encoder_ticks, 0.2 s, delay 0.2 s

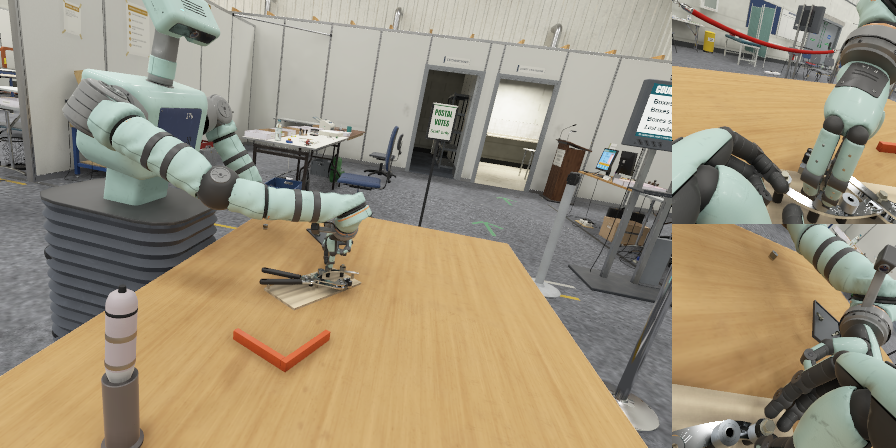R joints 74 17 -39 40 119 -102 -53, 582 -35 50, -1 0 -100, -35 94 0, 13, tips 13 26 104, 20 52 105, 5 52 105. L joints 38 12 -9 76 87 -67 30, 574 16 55, -22 -84 -50, -97 26 0, 5, tips 15 -27 90, 15 -52 92, 5 -36 62. Torso joints 205. Base. Camera 739 -944 449, -16 94 -30, 97 21 14
2888,2243,1601,2505,3400,885,1448,13,13,26,104,20,52,105,5,52,105,2483,2180,1945,2913,3039,1289,2394,5,15,-27,90,15,-52,92,5,-36,62,205,0,0,2048

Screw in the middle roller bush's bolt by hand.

2888,2243,1600,2507,3398,886,1451,3,13,31,104,20,47,105,6,47,105,2483,2180,1945,2912,3039,1289,2394,4,15,-27,90,15,-52,92,5,-37,62,205,0,0,2048
